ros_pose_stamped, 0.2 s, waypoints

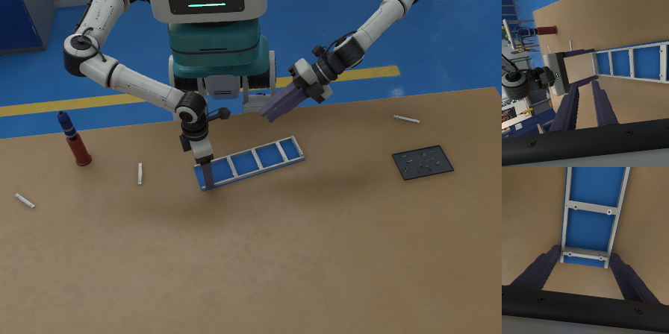R 464 -30 785, 0 1 -100, 95 32 0, 90. L 410 156 953, 21 -79 -57, -16 55 -82, 24. Base. Camera 1350 150 1920, -62 -3 -78, 1 100 -5
right_pose: {position: {x: 0.4642, y: -0.0302, z: 0.7852}, orientation: {x: -0.585, y: -0.811, z: -0.003, w: 0.004}}
right_gripper: {position: 0.0903}
left_pose: {position: {x: 0.4097, y: 0.1559, z: 0.9530}, orientation: {x: -0.120, y: 0.879, z: -0.458, w: 0.059}}
left_gripper: {position: 0.0241}
base: {forward: 0.0000, left: 0.0000, turn_left: 0.000}

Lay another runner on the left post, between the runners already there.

right_pose: {position: {x: 0.4651, y: -0.0291, z: 0.7942}, orientation: {x: -0.585, y: -0.811, z: -0.004, w: 0.004}}
left_pose: {position: {x: 0.4097, y: 0.1559, z: 0.9530}, orientation: {x: -0.119, y: 0.879, z: -0.457, w: 0.059}}
base: {forward: -0.0001, left: -0.0002, turn_left: 0.000}
